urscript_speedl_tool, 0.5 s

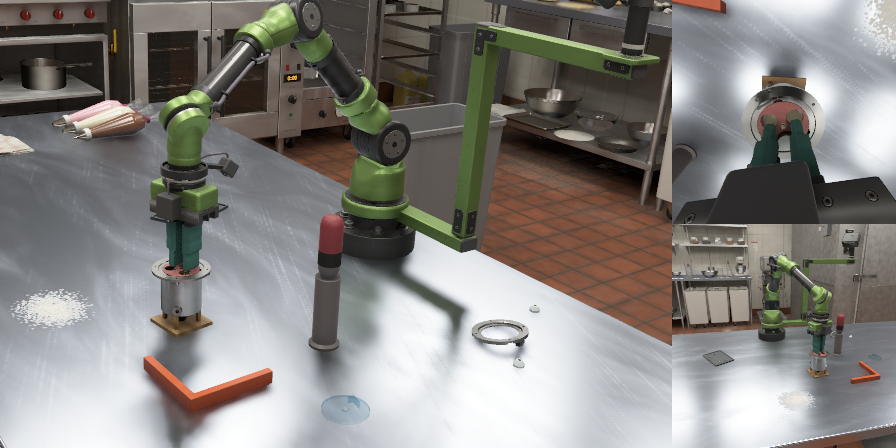R -201 548 1233, 0 100 0, -86 0 51, 17. Camera 657, 2 36 93, 100 -6 0

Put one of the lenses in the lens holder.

speedl(in_tool([0.000, 0.000, 0.005, 0.00, 0.01, 0.00]), a=5)
rq_move(169)
